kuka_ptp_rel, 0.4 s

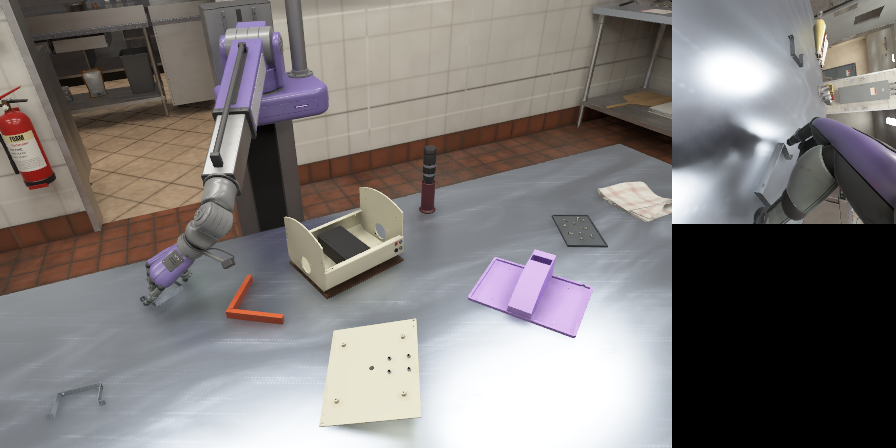R joints 23 69 187 -52 -67 46, 590 -382 20, -51 -26 -82, 49 -87 -3, 59, tips 15 -6 122, 15 100 120, 6 36 87, -9 31 78, -18 32 70. Torso joints 692. Base. Camera 1534 -251 711, -80 26 -53, 34 94 -6

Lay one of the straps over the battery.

PTP_REL {A1 -0.06, A2 -0.48, A3 2.2, A4 -0.16, A5 0.25, A6 0.46}
GRIP(58.5)
